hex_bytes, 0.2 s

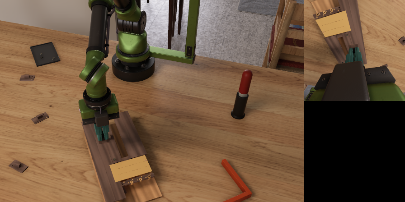R -133 725 652, 0 100 1, -96 0 -29, 7. Camera 856, 0 68 74, 100 -1 0

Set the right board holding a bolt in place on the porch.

A1077F8057F78117B8FF7
